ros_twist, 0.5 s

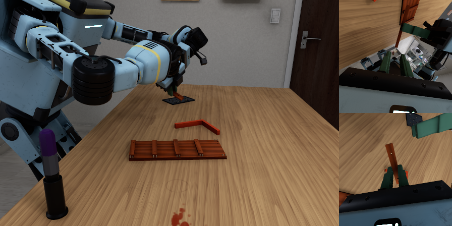R 465 -25 160, 1 65 -76, 56 62 54, 14. L 441 52 214, -50 -61 -61, 0 -70 71, 24. Base. Camera 581 -1079 431, -11 94 -32, 99 12 1

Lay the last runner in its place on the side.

right_twist: {linear: {x: 0.163, y: -0.144, z: -0.089}, angular: {x: -0.61, y: 0.37, z: -0.60}}
right_gripper: {position: 0.000}
left_twist: {linear: {x: 0.004, y: 0.003, z: 0.003}, angular: {x: 0.00, y: 0.00, z: 0.00}}
left_gripper: {position: 0.024}
cmd_vel: {linear: {x: 0.000, y: 0.000}, angular: {z: 0.000}}
